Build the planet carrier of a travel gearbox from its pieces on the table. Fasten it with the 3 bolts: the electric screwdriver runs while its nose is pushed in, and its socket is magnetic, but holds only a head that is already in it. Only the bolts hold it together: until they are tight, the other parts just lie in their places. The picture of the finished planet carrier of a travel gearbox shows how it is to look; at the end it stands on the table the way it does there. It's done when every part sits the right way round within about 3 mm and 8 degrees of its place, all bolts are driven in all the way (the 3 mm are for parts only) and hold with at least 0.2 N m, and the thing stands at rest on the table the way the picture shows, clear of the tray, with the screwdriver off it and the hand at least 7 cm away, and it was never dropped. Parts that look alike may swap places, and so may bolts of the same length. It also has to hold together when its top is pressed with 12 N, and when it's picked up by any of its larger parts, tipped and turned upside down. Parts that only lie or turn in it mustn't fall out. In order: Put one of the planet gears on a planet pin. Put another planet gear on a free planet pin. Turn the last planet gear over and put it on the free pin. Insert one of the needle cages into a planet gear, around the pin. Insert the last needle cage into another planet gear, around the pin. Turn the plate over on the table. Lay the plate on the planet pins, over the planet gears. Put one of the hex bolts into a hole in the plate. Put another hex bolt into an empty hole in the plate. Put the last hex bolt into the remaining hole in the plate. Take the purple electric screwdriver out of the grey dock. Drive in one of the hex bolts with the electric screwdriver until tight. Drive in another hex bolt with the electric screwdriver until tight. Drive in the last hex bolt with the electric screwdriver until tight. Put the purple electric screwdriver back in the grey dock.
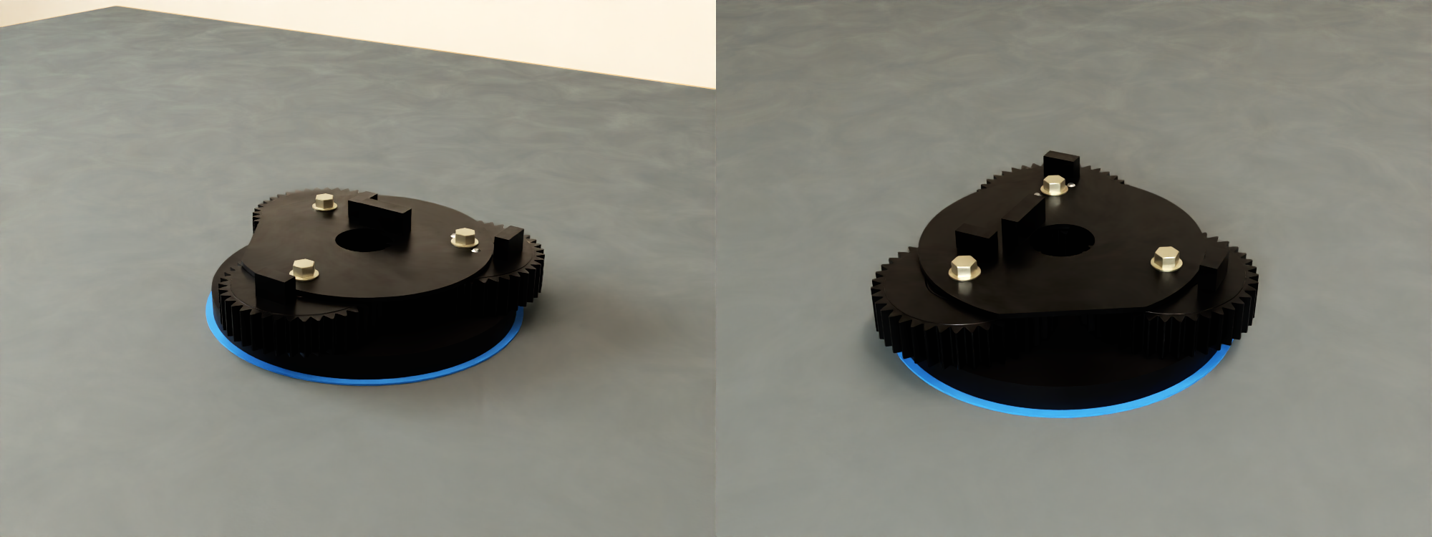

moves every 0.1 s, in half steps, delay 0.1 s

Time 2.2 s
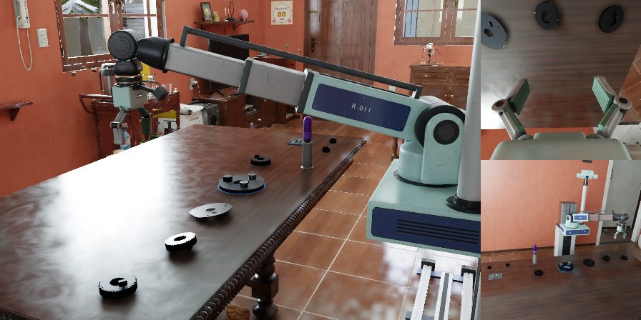C516 R432563539499600500458500409096e456513537

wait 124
R499504496
R498518486
R496536469
R495558449
R493576432500498500500
R490590420
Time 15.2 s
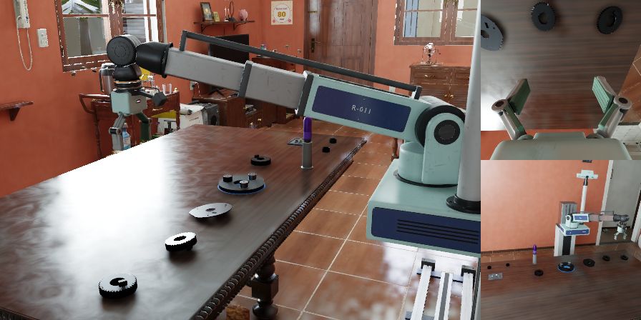C516 R431570533499600501458500409096e456519532

R487598412
R489602412500498500500
R491602412
R494602410
R494602410500498500500
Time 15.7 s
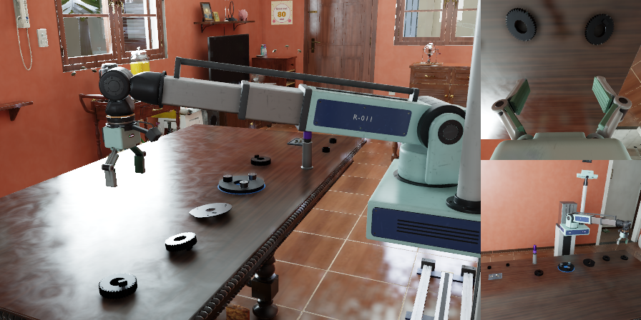C516 R429589516499600501459500409096e454535517

R494604410
R493604412
R493604412498498500500
R493602416
R493596427
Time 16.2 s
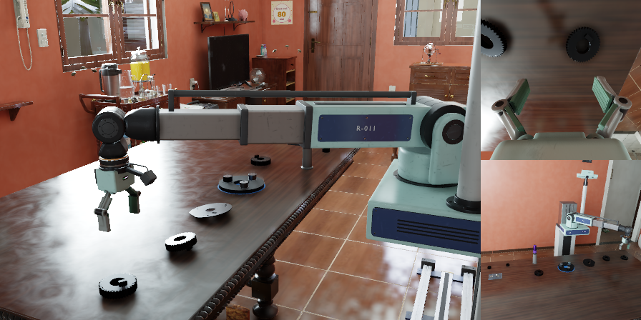C516 R428607501499600501460500408096e452552503

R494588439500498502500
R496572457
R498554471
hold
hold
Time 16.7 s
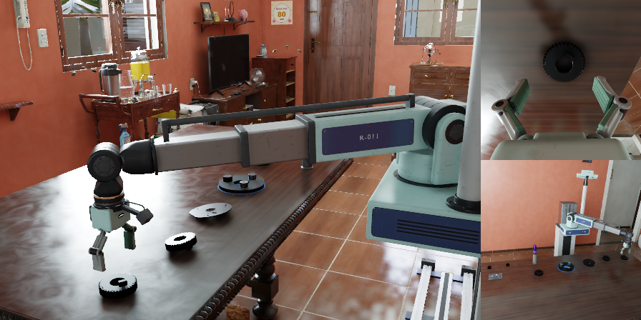C516 R427622491498600501461500408096e452564495

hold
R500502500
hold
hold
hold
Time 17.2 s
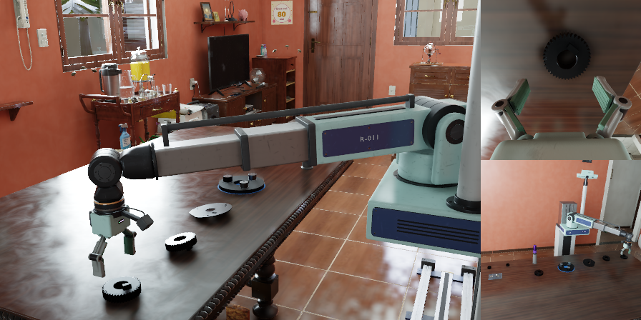C516 R427623491498600501461500408096e452564495

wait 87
R500500500500502500500
R502496498498512498500
R505494495498526498500
R507490491497546496500
R510488485497564496500
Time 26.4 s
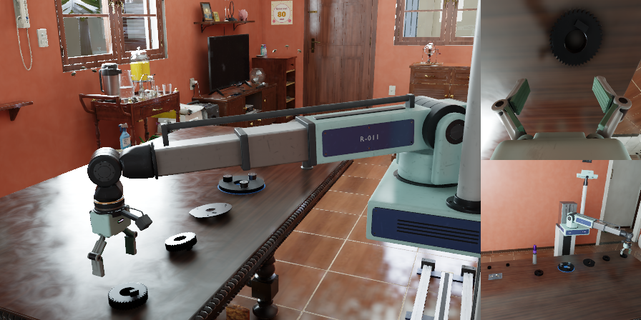C516 R427622490499600500451499413096e452564495

R512484483495578493500
R514482482495588493500
R516480482493592493500
R516478482491594495500
R516478482490594497500
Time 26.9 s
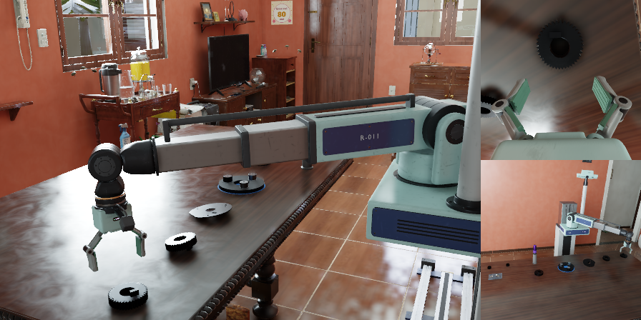C516 R431619486501600495410499457096e453561495

R517480480490596497500
R517482480490596499500
R514484482490596499500
R514484482490594501500
R514486484492592501500
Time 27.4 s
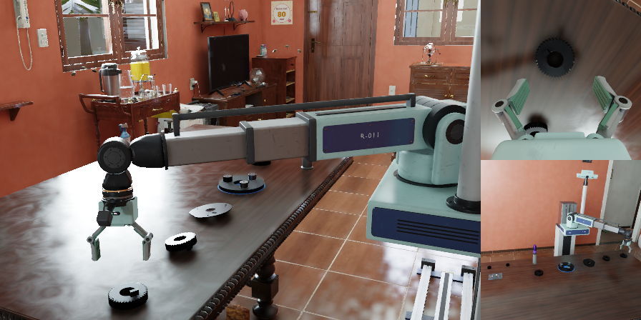C516 R433616483497599489401498512096e459558495

R514494482492586503500
R512502483494578503500
R510516487494560503500
R505526493496540501500
R503524496498522502500
